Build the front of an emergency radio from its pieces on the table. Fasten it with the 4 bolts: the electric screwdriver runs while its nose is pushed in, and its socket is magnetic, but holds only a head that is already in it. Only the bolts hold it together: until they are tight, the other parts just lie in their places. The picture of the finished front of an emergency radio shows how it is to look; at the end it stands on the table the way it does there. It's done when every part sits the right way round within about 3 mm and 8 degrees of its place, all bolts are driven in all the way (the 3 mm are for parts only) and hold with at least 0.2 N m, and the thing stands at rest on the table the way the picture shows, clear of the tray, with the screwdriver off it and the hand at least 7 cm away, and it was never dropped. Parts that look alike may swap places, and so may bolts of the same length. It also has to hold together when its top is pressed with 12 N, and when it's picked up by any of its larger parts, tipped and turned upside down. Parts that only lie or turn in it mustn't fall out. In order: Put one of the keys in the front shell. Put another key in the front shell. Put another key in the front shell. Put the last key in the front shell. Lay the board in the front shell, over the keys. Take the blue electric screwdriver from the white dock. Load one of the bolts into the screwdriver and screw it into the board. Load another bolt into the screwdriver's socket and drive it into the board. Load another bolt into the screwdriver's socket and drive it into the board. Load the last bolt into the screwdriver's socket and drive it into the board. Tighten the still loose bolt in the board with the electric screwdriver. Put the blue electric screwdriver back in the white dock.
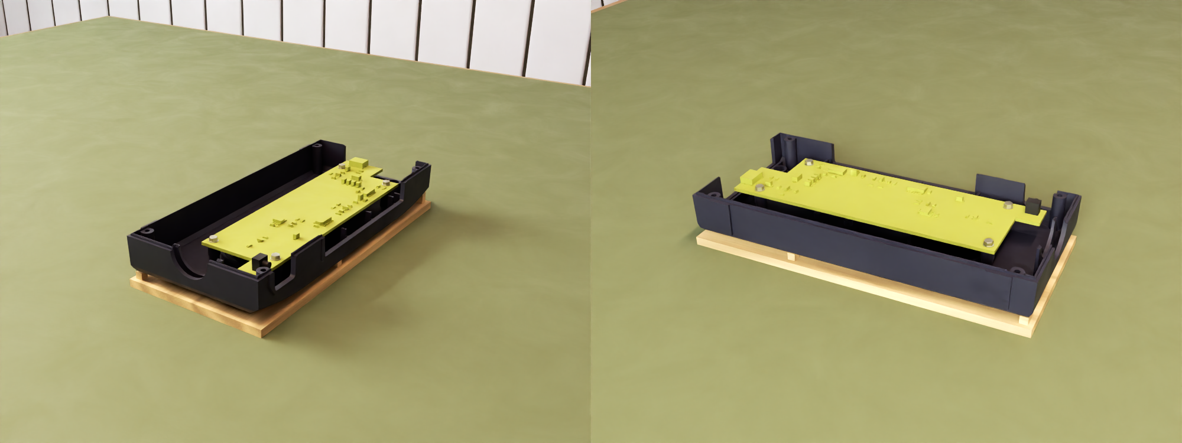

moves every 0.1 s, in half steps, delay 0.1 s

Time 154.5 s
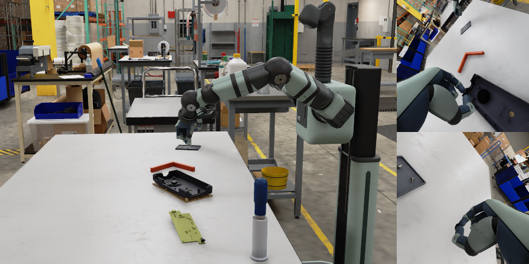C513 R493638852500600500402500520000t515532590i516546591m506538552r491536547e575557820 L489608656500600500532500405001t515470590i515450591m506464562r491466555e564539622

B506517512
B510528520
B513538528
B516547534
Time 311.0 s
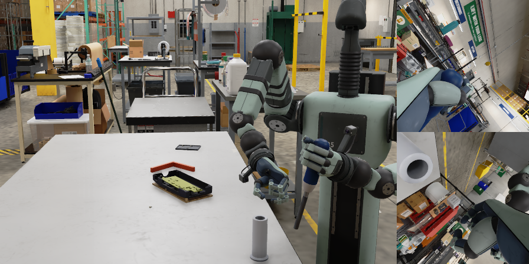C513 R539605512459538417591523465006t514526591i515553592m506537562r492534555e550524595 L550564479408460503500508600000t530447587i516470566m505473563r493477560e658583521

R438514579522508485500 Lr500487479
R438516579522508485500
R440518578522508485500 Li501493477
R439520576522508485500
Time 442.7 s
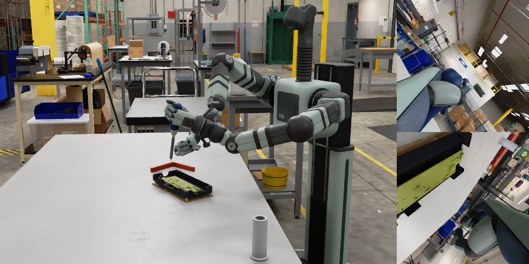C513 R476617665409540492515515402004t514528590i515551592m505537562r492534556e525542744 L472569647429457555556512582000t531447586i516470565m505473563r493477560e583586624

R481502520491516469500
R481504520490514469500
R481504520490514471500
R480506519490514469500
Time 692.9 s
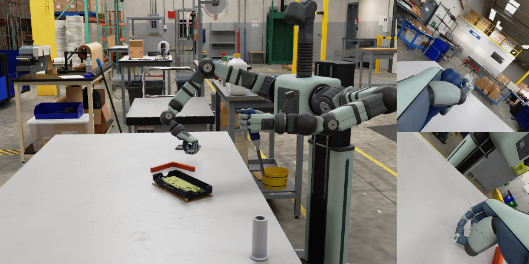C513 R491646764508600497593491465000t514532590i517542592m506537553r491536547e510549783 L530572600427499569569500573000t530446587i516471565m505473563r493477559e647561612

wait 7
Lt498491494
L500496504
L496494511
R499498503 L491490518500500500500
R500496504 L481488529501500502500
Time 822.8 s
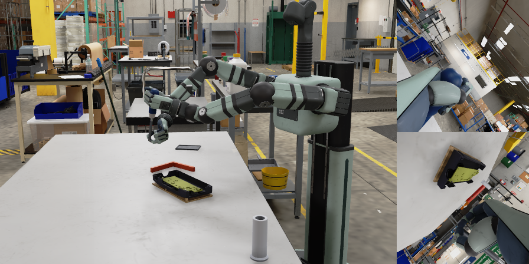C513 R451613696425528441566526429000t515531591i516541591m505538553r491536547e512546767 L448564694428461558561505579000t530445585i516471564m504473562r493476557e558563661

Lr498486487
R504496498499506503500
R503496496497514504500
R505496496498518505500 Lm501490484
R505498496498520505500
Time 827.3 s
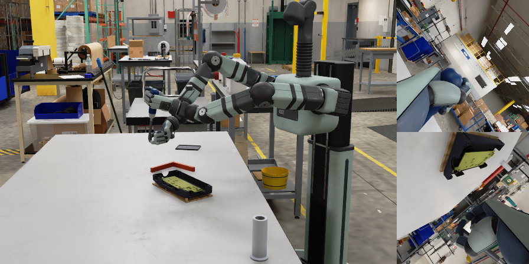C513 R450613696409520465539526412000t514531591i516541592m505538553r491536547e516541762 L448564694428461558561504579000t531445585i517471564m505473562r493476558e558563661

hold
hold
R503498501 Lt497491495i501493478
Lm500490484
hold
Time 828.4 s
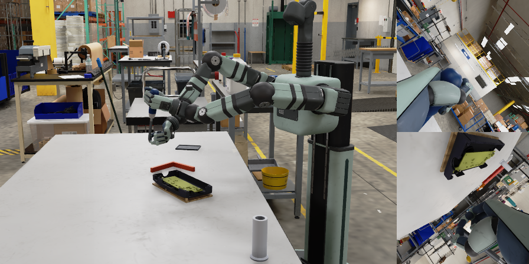C513 R450613696409520465539526412000t514531591i517541592m505538553r491536547e515541762 L448564694428461557561504579000t530446586i516471564m504473562r493476558e558563661

R504500500t501503498m500500502r500499501
R503502501i500498499r500499502 Lm501490484
R503506501t501503498i500499499m500499503
R501508502t501502498r500499502
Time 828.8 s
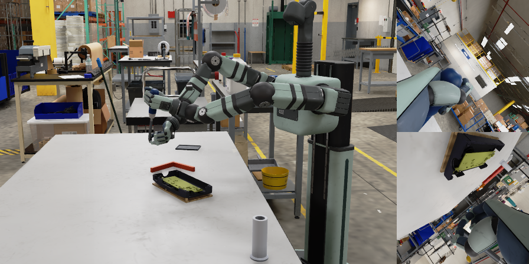C513 R450614696409520465539526412000t514531590i516541592m505538554r491535548e515541762 L449564694428461557561504579000t530446586i516471564m504473562r493476558e558563661

R501508502m500499502r500499502
R503504501t500501500m500500502
R504502500r500500502
hold
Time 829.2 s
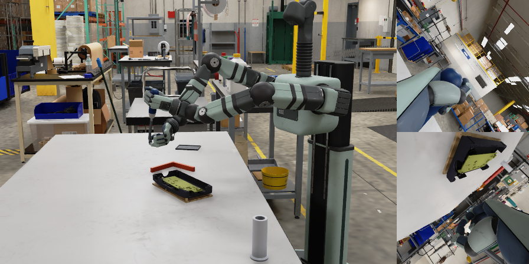C513 R450616697409520465539526412000t515532589i516541591m506536557r491534551e515542762 L448564694428461557561504579000t530446586i516471564m505473562r493476558e558563661

Rm500500501 Lt498491493i502493478
Lm500490484
hold
hold
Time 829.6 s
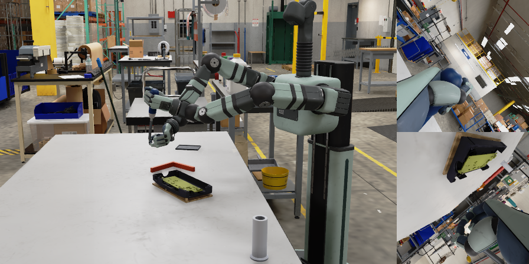C513 R450616697409520465539526412000t514533589i516541591m506536558r491535552e515543762 L448564694428461557561504579000t531445585i517471564m505473562r493476558e558563661

Li501493478
Rm500500501
Lt498492495
hold
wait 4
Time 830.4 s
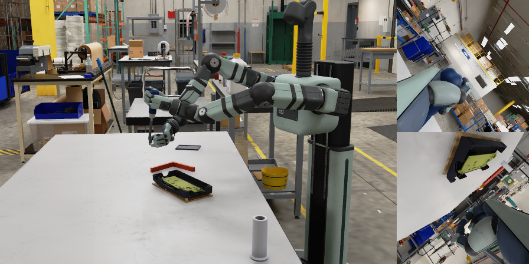C513 R450616696409520465539526412000t514533589i516541591m506536559r491535552e515543762 L448564694428461557561504579000t531445585i517471564m505473562r493476558e558563661

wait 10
Li500493478
hold
hold
Lt497491495i501493478m500490484
hold
hold
hold
hold
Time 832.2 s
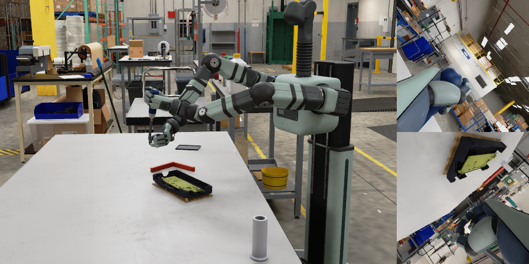C513 R450616696409520465539526412000t514533589i516541591m506536559r491535552e515543762 L448564694428461557561504579000t530446586i516471564m505473562r493476558e558563661

hold
hold
hold
hold
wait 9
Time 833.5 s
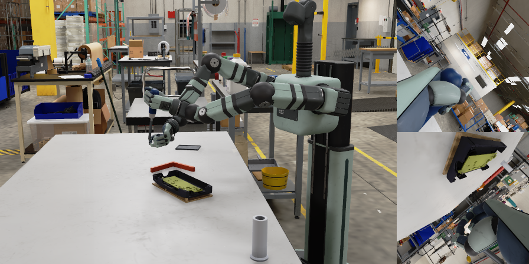C513 R450616696409520465539526412000t514533589i516541591m506536559r491535552e515543762 L448564694428461557561504579000t530446586i516471564m505473562r493476558e558563661

hold
Lt498491493
hold
hold
Li502493478
hold
hold
Lt498492495i501493478
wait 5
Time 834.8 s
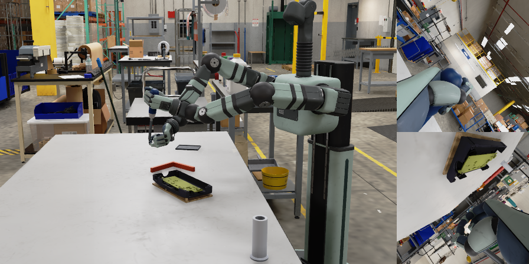C513 R450616696409520465539526412000t514533589i516541591m506536559r491535552e515543762 L448564694428461557561504579000t531445585i517471564m505473562r493476558e558563661

hold
hold
hold
hold
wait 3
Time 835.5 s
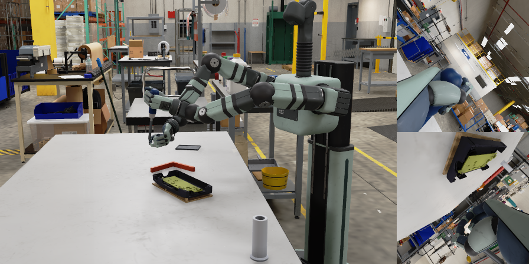C513 R450616696409520465539526412000t514533589i516541591m506536559r491535552e515543762 L448564694428461557561504579000t531445585i517471564m505473562r493476558e558563661

hold
hold
hold
hold
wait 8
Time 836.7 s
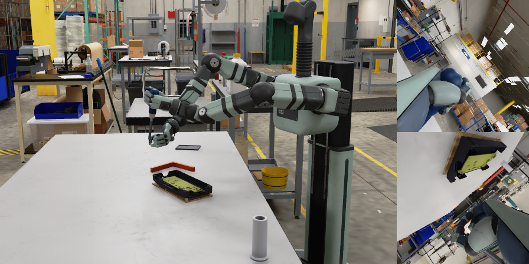C513 R450616696409520465539526412000t514533589i516541591m506536559r491535552e515543762 L448564694428461557561504579000t531445585i517471564m505473562r493476558e558563661

hold
hold
Li500493478
hold
hold
Li501493478
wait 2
Lt497491495
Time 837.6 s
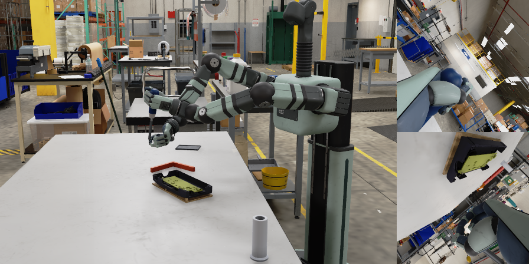C513 R450616696409520465539526412000t514533589i516541591m506536559r491535552e515543762 L448564694428461557561504579000t531445585i516471564m505473562r493476558e558563661

hold
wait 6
Ri500500499 L504498500
R508498503t500498501i499503500m500500501r500500502 L508500498497500499500t498491494
R513500509t500496501i499508500m500500502r500499503 L510502497
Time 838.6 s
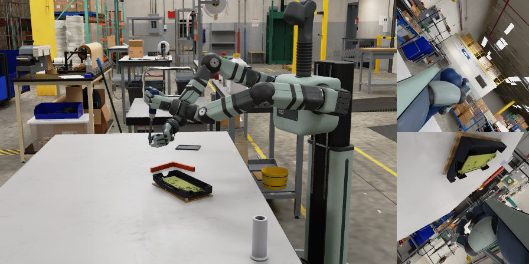C513 R450616696409520465539526412000t514533589i516542591m506536559r491535552e515543762 L448564694428461557561504579000t530446586i516471564m505473562r493476558e558563661

R517500521t500494501i499509500r500499503 L511502495497500499500
R520500532m500500502 L512504497496502497500
R522500540499500498500 L515508495494502496500
R521500543499504494500t500499500m500500502 L521510492494502496500
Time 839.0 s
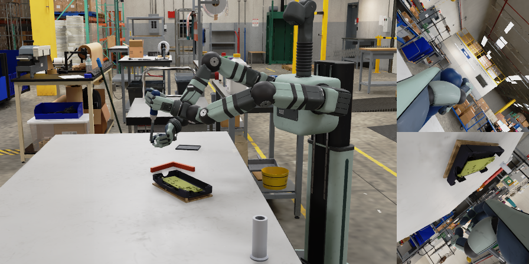C513 R453617701409521465540526412002t514528590i515550591m506536561r491534555e515541764 L450566694428463558561505579000t530446586i516471564m505473562r493476558e558562659

R518502531499506489500e501490524 L522512491494502496500
R512502516501510484500 L522516491493502495500
R510502502500512478500 L524520490493504495500
R508500489499514471500 L526524490491504495500
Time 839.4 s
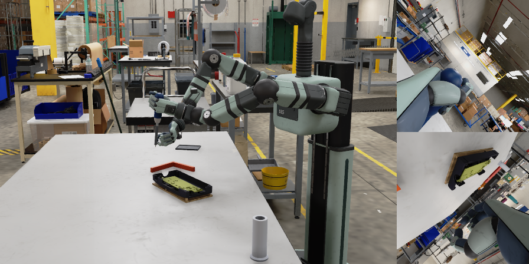C513 R456618708409528469537523410004t514527590i515551591m506536563r491533555e515538769 L454569692427468561563507578000t530446586i516471564m505473562r493476558e560559655

R507500483498516470500 L527524491490504494500
R506500484498516468500 L526524490490502494500
R506502484498514468500 L527524491491502495500
R506504484498514468500 L527528491491504495500t498491493i502493478
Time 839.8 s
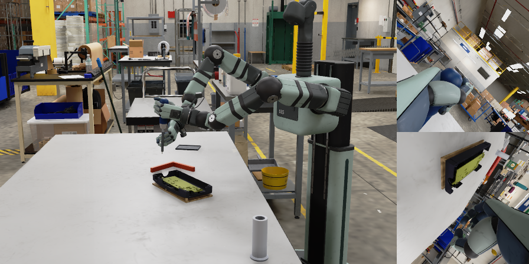C513 R457619705414547479531514406004t514527590i515551591m506536563r491533555e518534767 L459575690428475565565509576000t530446586i516471564m505473562r493476558e562557652

R506504484495514467500 L524526490491504495500
R505504482495512467500 L522526491491502495500
R504506485495512467500 L520524495494502496500i501493478
R504506485493510468500 L515522495495502498500
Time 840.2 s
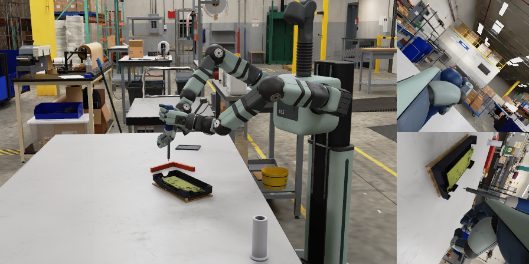C513 R458621702427566485524504403004t514527590i515551591m506536563r491533555e518534766 L463582688428482567567512574000t531445585i517471564m505473562r493476558e563556650

R503506488493510468500 L513524494495502498500
R504506485490510467500 L512522497496502497500t498492495
R504508485490508467500 L510520497
R505508487491508469500 L506516499497500499500
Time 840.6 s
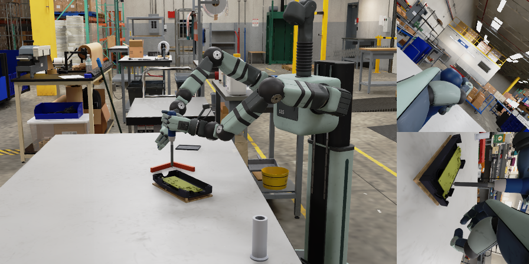C513 R459623699444582486516493401004t514527590i515551591m506536563r491533555e517537766 L466587687429485569568513572000t531445585i517471564m505473562r493476558e563558649

R504506485491508469500 L504516500m501491483
R504508485490506469500 L506510499
R504510485487504469500 L506508499
R504510485487504469500 L504506500
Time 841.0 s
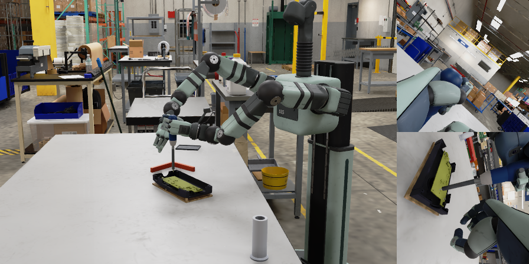C513 R460626695464592482508484402004t514527590i515551591m506536563r491533555e513543767 L466591687429486569568513572000t531445585i517471564m505473562r493476557e563560649

R504512485487504469500 L503504501
R505514487485504469500 L503502501
R505512487487504473500 Lm500490484
R502510490489502478500
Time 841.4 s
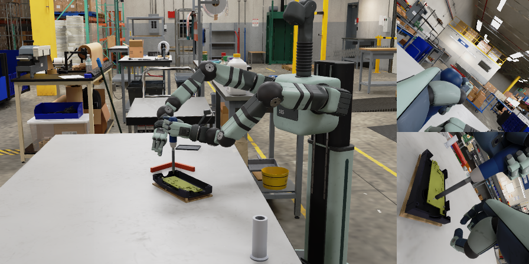C513 R461629692486595473499473404004t514527590i515551591m506536563r491533555e509553769 L467593687429486569568513572000t531445585i517471564m505473562r493476557e562561650

R504504494492500484500
R505502497496500491500
R504500498 Lt497491495
hold
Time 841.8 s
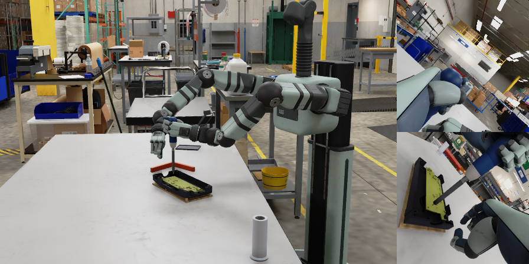C513 R461631690498595468494468405004t514527590i515551591m506536563r491533555e508560770 L466593687429486569568513572000t531445585i517471564m505473562r493476557e562561650

hold
hold
hold
hold
hold
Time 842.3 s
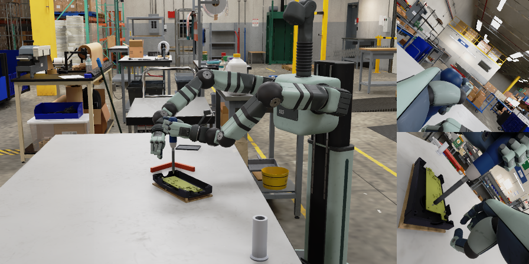C513 R461631690498595468494468406004t514527590i515551591m506536563r491533555e508560770 L466593687429486569568513572000t530446586i517471564m505473562r493476557e562561650

hold
Li500493478
hold
hold
Li501493478
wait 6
Lm500490485
hold
hold
hold
hold
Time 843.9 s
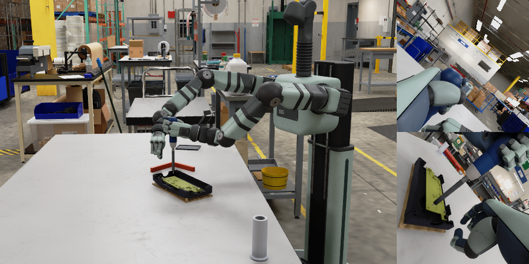C513 R461631690498595468495468406004t514527590i515551591m506536563r491533555e508560770 L466593687429486569568513572000t530446586i516471564m505473562r493476558e562561650

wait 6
Lt498491493
Li502493478
hold
hold
Li501493478
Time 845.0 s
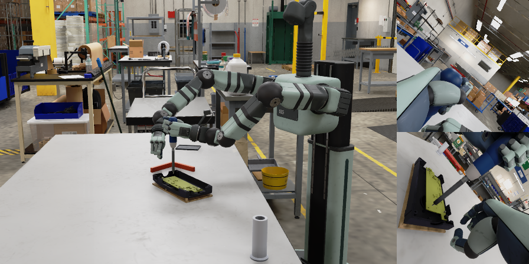C513 R461631690498595468495468406004t514527590i515551591m506536563r491533555e508560770 L466593687429486569568513572000t531445585i517471564m505473562r493476558e562561650

Lt498492495
hold
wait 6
L504500498
L504504498501500497500
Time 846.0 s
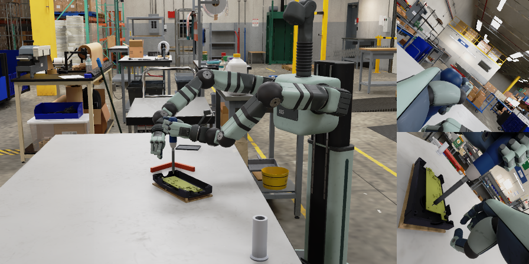C513 R461631690498595468495468406004t514527590i515551591m506536563r491533555e508560770 L466593687429486569568513572000t531445585i517471564m505473562r493476558e562561650

L504508498
L504510498502500499500
hold
L503502501r498486487
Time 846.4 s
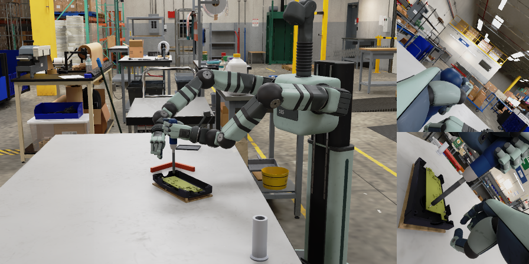C513 R461631690498595468495468406004t514527590i515551591m506536563r491533555e508560770 L467595687429486569568512573000t531445585i517471564m505473562r493476558e562563649

L503500501
hold
hold
hold
hold
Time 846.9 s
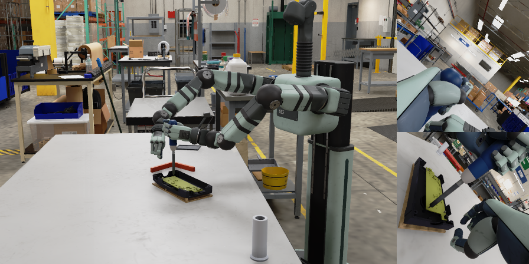C513 R461631690498595468495468406004t514527590i515551591m506536563r491533555e508560770 L466595687429486569568511573000t531445585i517471564m505473562r492476558e562563650

hold
L504498498
L504500498
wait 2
L504498503
Li500493478
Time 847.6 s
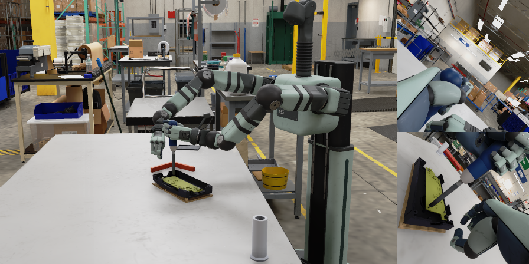C513 R461631690498595468495468406004t514527590i515551591m506536563r491533555e508560770 L466596686429486569568511573000t531445585i517471564m505473562r492476558e562564650

L504498500
Lt497491495
L504498498i501493478
Lr499486487
L502500499
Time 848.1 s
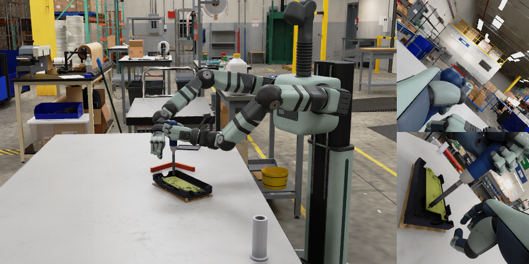C513 R461631690498595468495468406004t514527590i515551591m506536563r491533555e508560770 L467596686429486569568512573000t530446586i516471564m505473562r492476558e562564650

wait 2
L503498501
L504498503
hold
L505498502
